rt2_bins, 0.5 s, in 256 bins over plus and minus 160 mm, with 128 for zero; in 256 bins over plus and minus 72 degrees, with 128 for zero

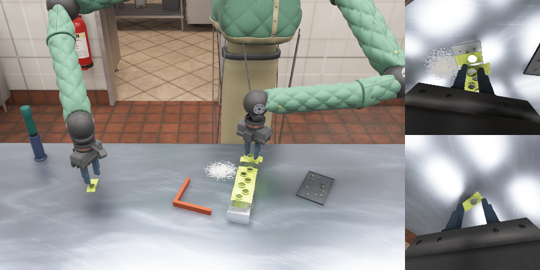R 658 -619 54, 0 0 -100, 92 -39 0, 41. L 569 -62 86, 0 0 -100, 59 81 0, 25. Base. Camera 1617 -223 877, -83 -1 -56, -1 100 0

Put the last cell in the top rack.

0 126 118 118 128 128 131 166 131 117 120 128 128 129 211 128 128 128
